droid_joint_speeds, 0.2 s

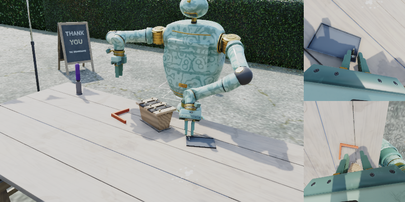R joints 84 66 -74 118 127 -118 -8, 418 -309 236, 0 0 -100, -99 -17 0, 34. L joints 78 33 -117 108 52 -98 -18, 487 206 32, 59 28 -76, 52 -85 8, 21. Torso joints 325. Base. Camera 1628 649 692, -80 -47 -38, -52 85 4

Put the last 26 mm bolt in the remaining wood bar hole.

[0.00, 0.00, 0.00, 0.00, 0.00, 0.00, 0.00, 0.69, -0.05, -0.01, -0.02, -0.05, -0.06, 0.05, 0.00, 0.81, 0.000, 0.000, 0.000, 0.00]
